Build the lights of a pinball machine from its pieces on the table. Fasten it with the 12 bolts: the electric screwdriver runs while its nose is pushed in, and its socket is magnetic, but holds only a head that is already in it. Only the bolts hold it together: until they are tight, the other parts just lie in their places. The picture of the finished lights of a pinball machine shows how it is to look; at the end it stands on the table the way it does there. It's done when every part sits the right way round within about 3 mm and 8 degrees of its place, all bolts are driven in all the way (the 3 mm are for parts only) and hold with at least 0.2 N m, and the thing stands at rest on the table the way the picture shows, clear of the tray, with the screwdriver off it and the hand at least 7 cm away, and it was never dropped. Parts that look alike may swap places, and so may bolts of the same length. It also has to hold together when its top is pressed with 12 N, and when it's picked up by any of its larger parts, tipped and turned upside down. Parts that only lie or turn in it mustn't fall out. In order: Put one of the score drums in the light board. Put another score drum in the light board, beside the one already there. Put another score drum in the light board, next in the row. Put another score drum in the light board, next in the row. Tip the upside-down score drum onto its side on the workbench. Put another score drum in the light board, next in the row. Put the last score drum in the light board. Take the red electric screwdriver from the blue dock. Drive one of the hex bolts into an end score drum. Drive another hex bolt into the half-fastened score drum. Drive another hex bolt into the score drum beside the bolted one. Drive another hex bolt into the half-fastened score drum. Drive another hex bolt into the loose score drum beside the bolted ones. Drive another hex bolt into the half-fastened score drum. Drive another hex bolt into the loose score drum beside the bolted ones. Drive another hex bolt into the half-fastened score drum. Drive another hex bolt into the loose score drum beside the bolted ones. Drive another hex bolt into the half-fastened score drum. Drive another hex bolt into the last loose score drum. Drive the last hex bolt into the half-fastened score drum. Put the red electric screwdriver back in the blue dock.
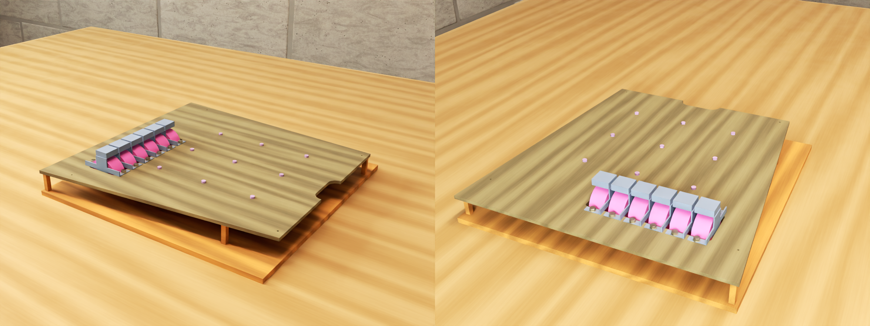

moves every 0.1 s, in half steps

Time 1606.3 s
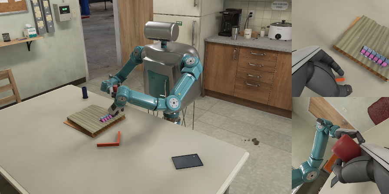C525 R460669620595500469469506405000t535565602i520539566m505539565e441682726 L452682583526568569584450518014t515474624i515432625m507456574e527662565

B501477485
B500490493
hold
Ri501509492
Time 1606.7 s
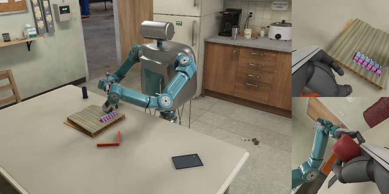C525 R454669627594500467467506406000t535565602i520539566m505539565e438682734 L445682590528568568585450515014t515474624i515432625m507456574e519662570

hold
hold
hold
hold
R500498500500500502500
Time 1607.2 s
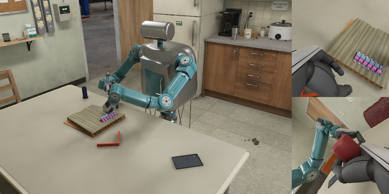C525 R454669626594500467467506406000t535565602i520539566m505539565e438682733 L445682589528568568585450515014t515474624i515432625m507456574e520662570

hold
hold
R500500500m499507491
hold
hold
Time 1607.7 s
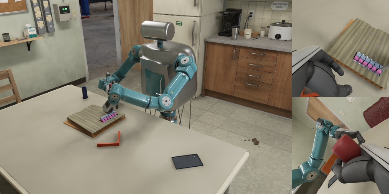C525 R454669626594500467467506406000t535565602i520539566m505539565e438682733 L445682589528568568585450515014t515474624i515432625m507456574e520662570

hold
Rm500508492
R500498500
Rm501508492
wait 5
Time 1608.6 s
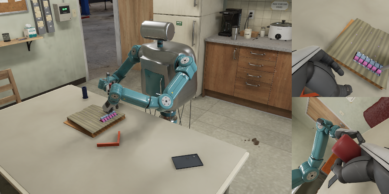C525 R454669626594500467467506406000t535565602i520539566m506539565e438682733 L445682589528568568585450515014t515474624i515432625m507456574e520662570

hold
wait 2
Ri501509491
hold
hold
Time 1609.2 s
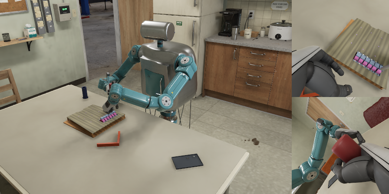C525 R454669626594500467467506406000t535565602i520539566m506539565e438682733 L445682589528568568585450515014t515474624i515432625m507456574e520662570

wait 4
Ri501509492
hold
hold
hold
Rm500508493
hold
hold
hold
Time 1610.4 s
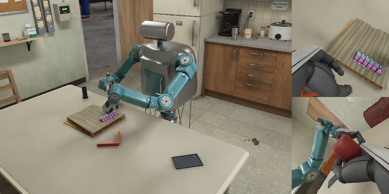C525 R454669626594500467467506406000t535565602i520539566m505539565e438682733 L445682589528568568585450515014t515474624i515432625m507456574e520662570

hold
hold
hold
hold
hold
Rm500508492
Ri502509492
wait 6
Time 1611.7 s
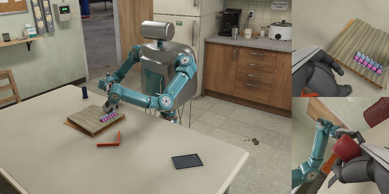C525 R454669626594500467467506406000t535565602i521539566m505539565e438682733 L445682589528568568585450515014t515474624i515432625m507456574e520662570

hold
hold
Ri501509492
hold
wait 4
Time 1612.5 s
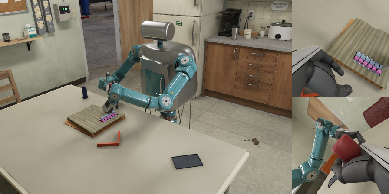C525 R454669626594500467467506406000t535565602i520539566m505539565e438682733 L445682589528568568585450515014t515474624i515432625m507456574e520662570

Ri501509491
hold
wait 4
Rm500507491
hold
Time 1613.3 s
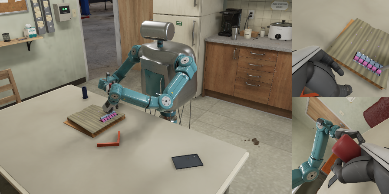C525 R454669626594500467467506406000t535565602i520539566m505539565e438682733 L445682589528568568585450515014t515474624i515432625m507456574e520662570

hold
hold
Ri501509492
Rm500508492
hold
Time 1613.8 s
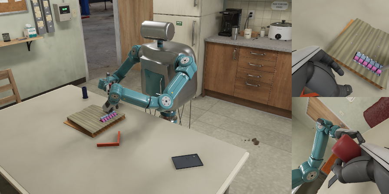C525 R454669626594500467467506406000t535565602i520539566m505539565e438682733 L445682589528568568585450515014t515474624i515432625m507456574e520662570

hold
hold
hold
hold
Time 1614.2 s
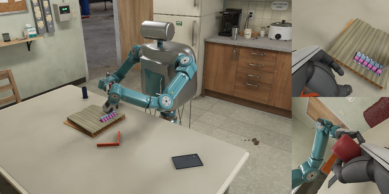C525 R454669626594500467467506406000t535565602i520539566m505539565e438682733 L445682589528568568585450515014t515474624i515432625m507456574e520662570

hold
hold
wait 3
Rm500508493
hold
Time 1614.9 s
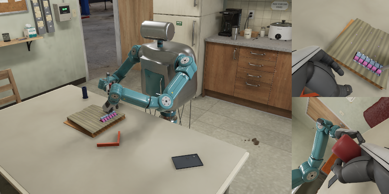C525 R454669626594500467467506406000t535565602i520539566m505539565e438682733 L445682589528568568585450515014t515474624i515432625m507456574e520662570

hold
hold
R500508500
R498526498
R496542499
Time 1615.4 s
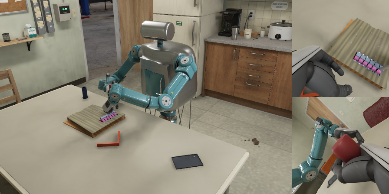C525 R454671626594500467467505406000t535565602i520539566m505539565e439683733 L445682589528568568585450515014t515474624i515432625m507456574e520662570

R496546499m500508492
R498538498
R500524500
R502514502
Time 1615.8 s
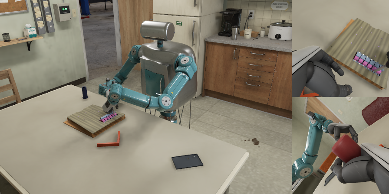C525 R453679626594500467467506406000t535565602i520539566m505539565e442685732 L445682589528568568585450515014t515474624i515432625m507456574e520662570

R502508500
R500506500
hold
hold
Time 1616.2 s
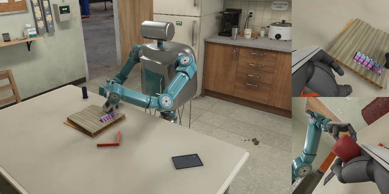C525 R454681626594500467467506406000t535565602i520539566m505539565e442686732 L445682589528568568585450515014t515474624i515432625m507456574e520662570

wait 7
Ri502509492
hold
hold
hold
hold
Ri501509492
hold
hold
Rm501508492
hold
hold
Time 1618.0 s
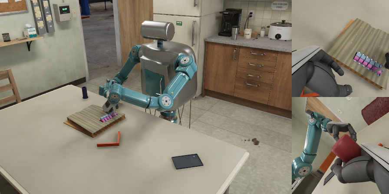C525 R454681626594500467467506406000t535565602i520539566m506539565e442686732 L445682589528568568585450515014t515474624i515432625m507456574e520662570

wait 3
Rm500507491
hold
hold
Rm499508492
hold
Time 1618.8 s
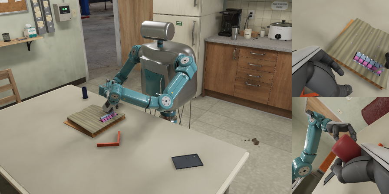C525 R454681626594500467467506406000t535565602i520539566m505539565e442686732 L445682589528568568585450515014t515474624i515432625m507456574e520662570

Ri501509492
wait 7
Rm501508492
hold
hold
hold
hold
Rm500508492
hold
Ri501509491
hold
hold
hold
hold
hold
hold
R500500500
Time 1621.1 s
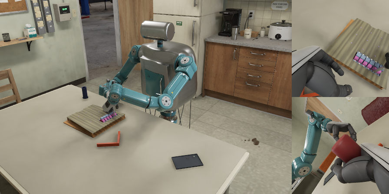C525 R454681626594500467467506406000t535565602i520539566m506539565e442686732 L445682589528568568585450515014t515474624i515432625m507456574e520662570

R500504498m499508493
hold
R498502500
R498502502
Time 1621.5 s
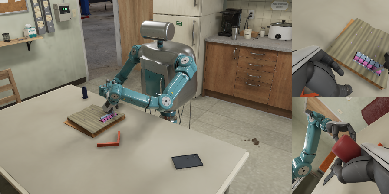C525 R453681626594500467467506406000t535565602i520539566m505539565e443686732 L445682589528568568585450515014t515474624i515432625m507456574e520662570

hold
R500502500i501509492
Rm501508492
hold
R500500500
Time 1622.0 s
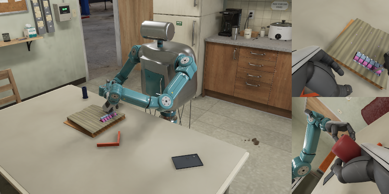C525 R453682626594500467467506406000t535565602i520539566m506539565e443686732 L445682589528568568585450515014t515474624i515432625m507456574e520662570

hold
R500500500
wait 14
Rm500507491
Ri502509491
hold
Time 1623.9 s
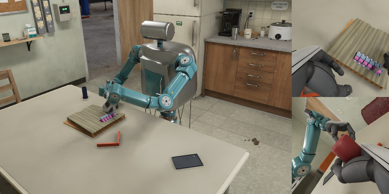C525 R453682626594500467467506406000t535565602i520539566m506539565e443686732 L445682589528568568585450515014t515474624i515432625m507456574e520662570

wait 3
Rm499508492
Ri501509492
hold
hold
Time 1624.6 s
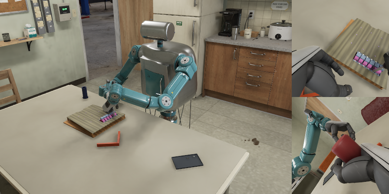C525 R453682626594500467467506406000t535565602i520539566m505539565e443686732 L445682589528568568585450515014t515474624i515432625m507456574e520662570

hold
Rm500508492
hold
Rm501508493
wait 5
Ri501509492
hold
R500500500
hold
hold
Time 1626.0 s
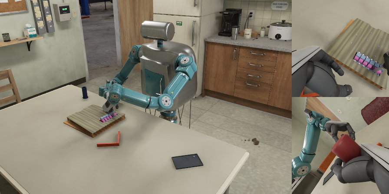C525 R453682626594500467467506406000t535565602i520539566m506539565e443686732 L445682589528568568585450515014t515474624i515432625m507456574e520662570

R500500500
R500502500
hold
hold
R500502502m499508492
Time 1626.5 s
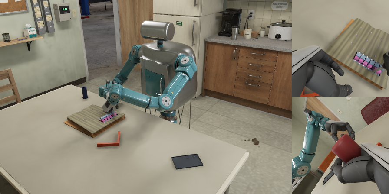C525 R453683626594500467467506406000t535565602i520539566m506539565e443686732 L445682589528568568585450515014t515474624i515432625m507456574e520662570

hold
hold
hold
hold
hold
Rm501508492
hold
hold
hold
hold
hold
hold
Ri501509491
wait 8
Rm500507491
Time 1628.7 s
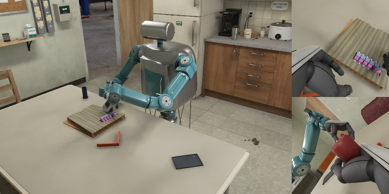C525 R453683626594500467467506406000t535565602i520539566m506539565e443686732 L445682589528568568585450515014t515474624i515432625m507456574e520662570

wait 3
Ri501509492
hold
hold
R502500498
R504502497m499508492
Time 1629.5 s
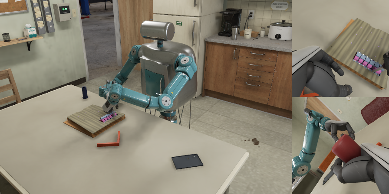C525 R453683626594500467467505406000t535565602i520539566m506539565e443687732 L445682589528568568585450515014t515474624i515432625m507456574e520662570

hold
R502504500
hold
R502506500m500508492
hold
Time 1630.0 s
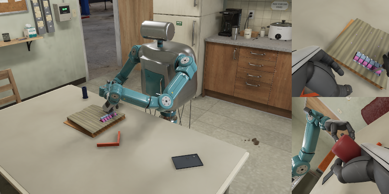C525 R454683626594501467467505406000t535565602i520539566m505539565e443686732 L445682590528568568585450515014t515474624i515432625m507456574e520662570

R500506500
R500506500
Rm501508493
hold
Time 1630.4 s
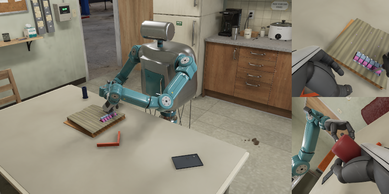C525 R454684626594502467467505406000t535565602i520539566m506539565e443687732 L445682590528568568585450515014t515474624i515432625m507456574e520662570

hold
R500506500
hold
hold
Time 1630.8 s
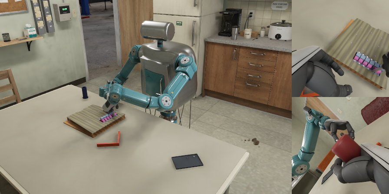C525 R454684626594502467467505406000t535565602i520539566m506539565e443687732 L445682590528568568585450515014t515474624i515432625m507456574e520662570

hold
R500506500
hold
R500506502m499508492
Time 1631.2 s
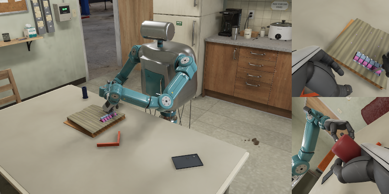C525 R454684626594502467467505406000t535565602i520539566m506539565e443687732 L445682590528568568585450515014t515474624i515432625m507456574e520662570

hold
hold
R500506500
hold
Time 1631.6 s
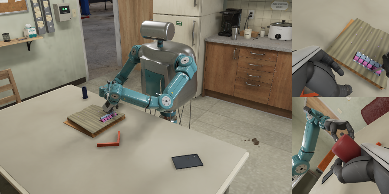C525 R454684626594502467467505406000t535565602i520539566m505539565e443687732 L445682590528568568585450515014t515474624i515432625m507456574e520662570

Ri502509492
R502506500
Rm500508492
hold
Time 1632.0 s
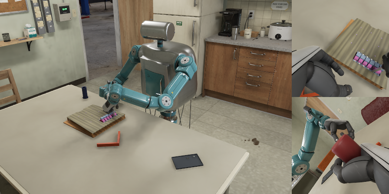C525 R454684626594502467467505406000t535565602i521539566m505539565e443687732 L445682590528568568585450515014t515474624i515432625m507456574e520662570

R500506500i501509492
hold
R500506500
hold
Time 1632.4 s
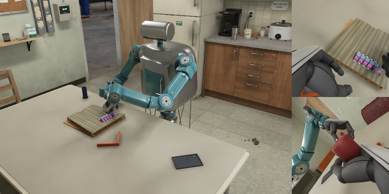C525 R454684626594502467467505406000t535565602i520539566m505539565e443687732 L445682590528568568585450515014t515474624i515432625m507456574e520662570

Rm501508492
R500506500
hold
hold
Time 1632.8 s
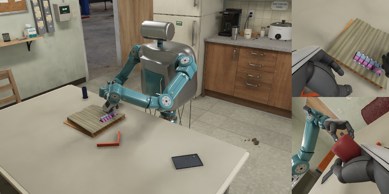C525 R454685626594502467467505406000t535565602i520539566m506539565e443687732 L445682590528568568585450515014t515474624i515432625m507456574e520662570

Rm500508492
hold
R502506500
Rm499508493
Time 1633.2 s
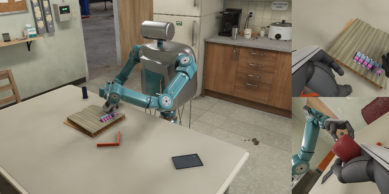C525 R454685626594502467467505406000t535565602i521539566m506539565e443687731 L445682590528568568585450515014t515474624i515432625m507456574e520662570

Ri500509492
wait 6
Ri501509491
hold
Ri502509491
hold
hold
Rm501508492
hold
hold
hold
hold
hold
Rm499508492
hold
Ri501509492
hold
hold
hold
hold
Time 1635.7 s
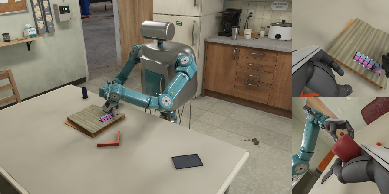C525 R454685626594502467467505406000t535565602i520539566m505539565e444687732 L445681590528568568585450515014t515474624i515432625m507456574e520662570

hold
Ri500509491
Rm500508492
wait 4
Ri501509492
hold
hold
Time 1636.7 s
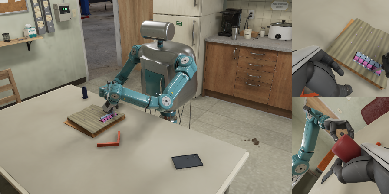C525 R454685626594502467467505406000t535565602i520539566m505539565e444687732 L445681590528568568585450515014t515474624i515432625m507456574e520662570

Ri502509491
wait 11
Ri501509492
hold
R500502500
R500494500
R500480500
R500454502
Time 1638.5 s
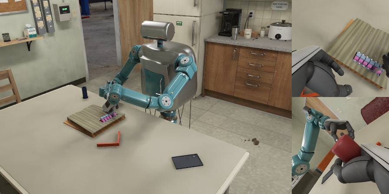C525 R454683626594501467467506406000t535565602i520539566m505539565e443686732 L445682589528568568585450515014t515474624i515432625m507456574e520662570

R501432508500498500500m501508492
R507436531500488500500
R515450552500478500500
R516470558498474500500
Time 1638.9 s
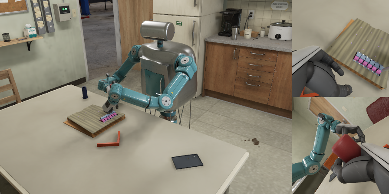C525 R456670632597501475475506403000t535565602i520539566m506539565e438682736 L445682589528568568585450515014t515474624i515432625m507456574e520662570

R513484551498478500500m500508492
R507494529500488500500
hold
hold
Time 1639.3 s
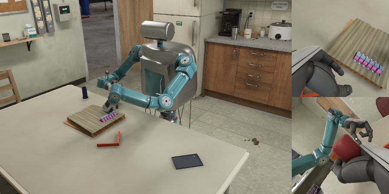C525 R458668639599500484484506401000t535565602i520539566m506539565e438680738 L445682590528568568585450515014t515474624i515432625m507456574e520662570

R500500500498498502500i500509491
Rm499508492
hold
hold
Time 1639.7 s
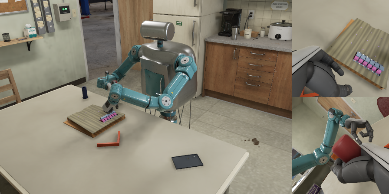C525 R458668639599501485485505401000t535565602i519539566m505539565e438680738 L445682589528568568585450515014t515474624i515432625m507456574e520662570

hold
Ri502509492
hold
Rt499501499 B500506504
Rm501508492 B499518512
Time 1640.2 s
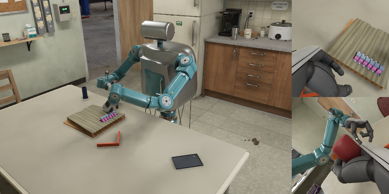C525 R458669639599500485485505401000t535565602i520539566m505539565e438680737 L446682589528568568585450516014t515474624i515432625m507456574e521662569

B498532520
B497544528
B497552534
B496558538
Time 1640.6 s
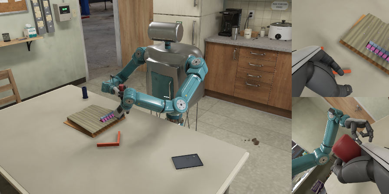C525 R474669620600500493493505400000t535565602i520539566m506539565e446680716 L466682569522568570583450523014t515474624i515432625m507456574e542662555

B495560539
B495559538
B496555535
B497547531
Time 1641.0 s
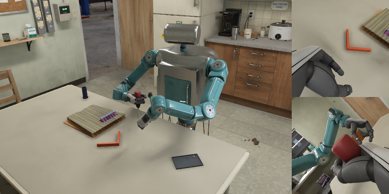C525 R501668595600501505505505400000t535565602i520539566m506539565e462680687 L499682543513568572580450532014t515474624i515432625m507456574e576662539

B498537525
Rm499508492 B499525517
B499512508
B501507505
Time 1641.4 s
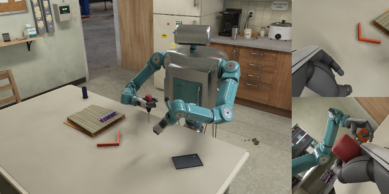C525 R515668584599501511511505401000t535565602i520539566m505539565e470680674 L515682532509568573578450537014t515474624i515432625m507456574e592662533

B503514509
B506527518
B508541527
Ri501509491 B510551534
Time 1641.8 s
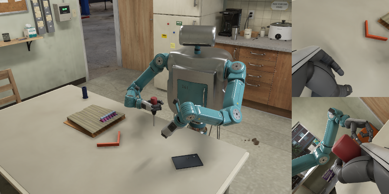C525 R525669573599500516516505401000t535565602i520539566m505539565e476680661 L528682522506568573576450541014t515474624i515432625m507456574e605662525

B511557538
Rm501508492 B512560539
B511559539
B510555537
